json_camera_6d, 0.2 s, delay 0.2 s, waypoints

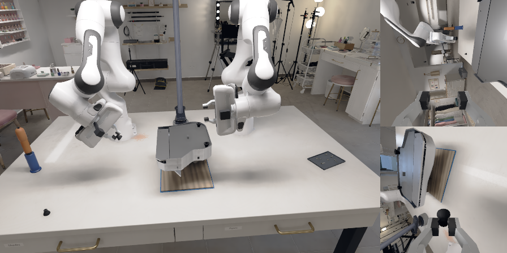R -312 35 970, 71 60 38, -66 75 5, 13. L 64 -53 905, -99 13 -1, 12 90 41, 42. Camera 695, -2 -88 -47
{"right": {"position": [-0.312, 0.035, 0.970], "rotation": [0.250, 0.287, -0.925, -0.659, 0.750, 0.054], "gripper": 0.013}, "left": {"position": [0.064, -0.053, 0.905], "rotation": [-0.068, -0.407, 0.911, 0.116, 0.904, 0.412], "gripper": 0.042}}

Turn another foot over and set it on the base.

{"right": {"position": [-0.187, 0.000, 0.932], "rotation": [0.128, 0.343, -0.931, -0.387, 0.881, 0.271], "gripper": 0.000}, "left": {"position": [0.042, -0.053, 0.894], "rotation": [-0.071, -0.461, 0.885, 0.028, 0.886, 0.463], "gripper": 0.044}}
